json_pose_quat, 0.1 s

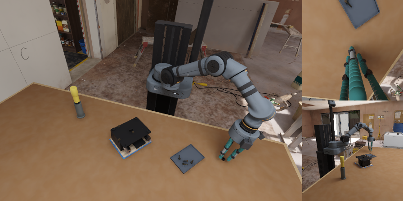R 476 406 43, 5 -10 -99, -50 -87 6, 30. Base. Camera 998 124 704, -76 -16 -63, -26 96 8
{"arm": {"position": [0.476, 0.406, 0.043], "rotation": [0.040, 0.965, -0.255, 0.038], "gripper": 0.030}, "base": [0.000, 0.000, 0.000]}

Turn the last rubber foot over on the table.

{"arm": {"position": [0.474, 0.408, 0.044], "rotation": [0.099, 0.957, -0.253, 0.099]}}
